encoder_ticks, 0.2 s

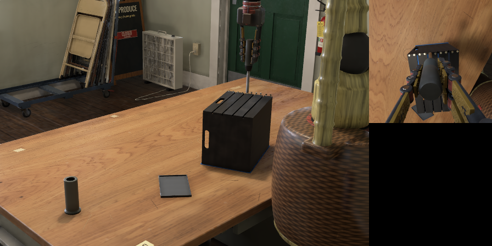R joints 25 13 28 86 0 52 -135, 565 -251 343, 0 0 -100, -94 -35 0, 30. Torso joints 311. Base. Camera -644 1264 778, 67 -66 -34, -70 -72 1
2334,2202,2369,3022,2047,2643,510,30,311,0,0,2048

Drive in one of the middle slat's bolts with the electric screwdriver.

2335,2204,2371,3022,2047,2640,510,15,311,0,0,2048
